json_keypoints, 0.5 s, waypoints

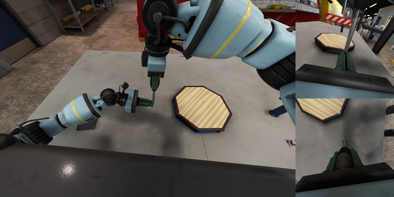R 463 2 266, 1 0 -100, -100 0 -1, 36. L 463 12 115, 1 -99 -15, -100 -1 1, 6. Base. Head 5 54. Camera 189 6 534, 58 5 -81, 9 -100 0
{"right": {"points": [461.9, 2.2, 386.1, 490.7, 2.0, 266.3, 434.3, 2.1, 266.0]}, "left": {"points": [461.4, 131.0, 132.3, 450.2, 12.1, 114.9, 475.8, 12.5, 114.7]}, "base": [0.0, 0.0, 0.000], "head": [0.086, 0.944]}

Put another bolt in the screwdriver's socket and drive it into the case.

{"right": {"points": [461.9, 1.3, 392.6, 472.7, 1.1, 272.7, 452.7, 1.1, 272.6]}, "left": {"points": [460.1, 139.6, 132.5, 445.9, 20.8, 114.3, 477.1, 21.3, 113.8]}, "base": [0.0, -0.2, 0.000]}
